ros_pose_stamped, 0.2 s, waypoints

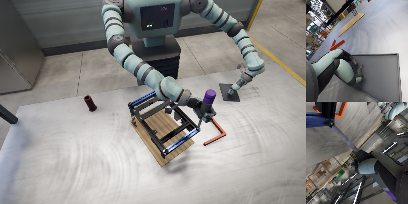R 747 55 269, 96 24 -16, -27 94 -19, 0, tips 30 55 85, 16 29 61, 5 28 61. L 438 385 7, -12 -8 -99, -52 86 -1, 5, tips 14 -27 90, 15 -52 91, 5 -37 62. Base. Camera 996 -194 744, -63 10 -77, 20 98 -4
right_pose: {position: {x: 0.7472, y: 0.0547, z: 0.2693}, orientation: {x: -0.167, y: 0.745, z: 0.019, w: 0.646}}
right_gripper: {position: 0.0000}
right_thumb: {thumb_x: 0.0301, thumb_y: 0.0550, thumb_z: 0.0848}
right_index: {index_x: 0.0162, index_y: 0.0288, index_z: 0.0611}
right_middle: {middle_x: 0.0050, middle_y: 0.0276, middle_z: 0.0609}
left_pose: {position: {x: 0.4379, y: 0.3849, z: 0.0071}, orientation: {x: 0.267, y: -0.961, z: 0.023, w: 0.067}}
left_gripper: {position: 0.0052}
left_thumb: {thumb_x: 0.0143, thumb_y: -0.0267, thumb_z: 0.0904}
left_index: {index_x: 0.0149, index_y: -0.0523, index_z: 0.0911}
left_middle: {middle_x: 0.0052, middle_y: -0.0367, middle_z: 0.0624}
base: {forward: 0.0000, left: 0.0000, turn_left: 0.000}

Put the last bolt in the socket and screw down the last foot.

right_pose: {position: {x: 0.7470, y: 0.0546, z: 0.2696}, orientation: {x: -0.168, y: 0.746, z: 0.019, w: 0.644}}
right_thumb: {thumb_x: 0.0291, thumb_y: 0.0580, thumb_z: 0.0838}
right_index: {index_x: 0.0176, index_y: 0.0377, index_z: 0.0461}
right_middle: {middle_x: 0.0052, middle_y: 0.0396, middle_z: 0.0459}
left_pose: {position: {x: 0.4359, y: 0.3839, z: 0.0022}, orientation: {x: 0.267, y: -0.961, z: 0.023, w: 0.068}}
left_index: {index_x: 0.0144, index_y: -0.0522, index_z: 0.0910}
left_middle: {middle_x: 0.0051, middle_y: -0.0368, middle_z: 0.0626}
base: {forward: 0.0000, left: 0.0001, turn_left: 0.000}
